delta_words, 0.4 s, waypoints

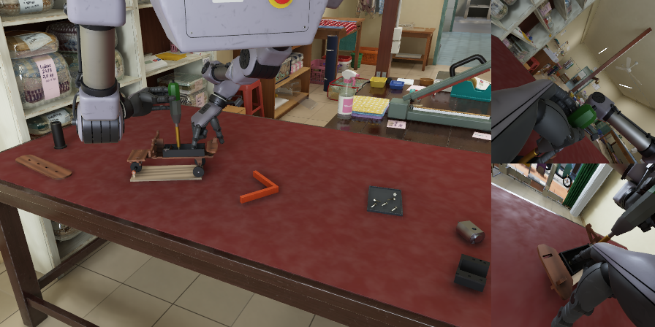R -136 544 1300, 1 100 1, -84 2 -54, 70, tips 15 -12 123, 26 103 125, 5 44 74, -11 40 66, -27 38 59. L -230 361 1259, 100 0 5, 5 5 -100, 27, tips 15 -25 124, 22 -67 125, 5 -67 125, -13 -67 122, -31 -61 109. Base. Camera 1391, 0 43 90, 100 1 0

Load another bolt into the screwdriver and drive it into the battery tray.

R right 4 down 4 away 1 tipaway 1 tipright 1 close 15t500500500i499488503m500500500r500500499l500500499 L right 1 up 1 tipaway 0 close 14t505468488i499520493m500509497r498504499l498500500 B501500500
